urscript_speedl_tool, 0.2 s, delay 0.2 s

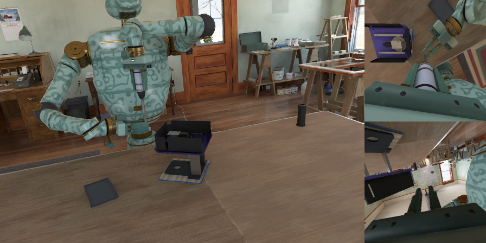R -194 352 991, 85 16 50, -51 0 86, 18. L -184 202 997, -2 100 -1, -87 -1 49, 36. Base. Camera 537, -3 34 94, 100 9 0

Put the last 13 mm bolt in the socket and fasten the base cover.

speedl(in_tool([-0.003, 0.018, -0.097, 0.00, 0.26, -0.14]), a=5) # right
rq_move(213) # right
speedl(in_tool([0.044, -0.086, -0.092, 0.00, -0.02, 0.40]), a=5) # left
rq_move(194) # left
set_base([0.000, 0.000, 0.00])
